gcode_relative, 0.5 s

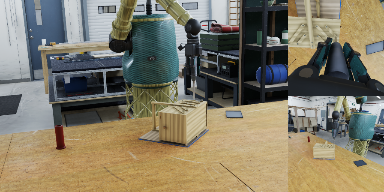R 679 197 324, -1 0 -100, -69 72 1, 32. Base. Camera 2517 -99 626, -97 1 -22, 3 100 -5

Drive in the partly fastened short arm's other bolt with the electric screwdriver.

G91 G1 X-1.9 Y0.0 Z0.0 A0.0 B0.0 C0.0 S22.8
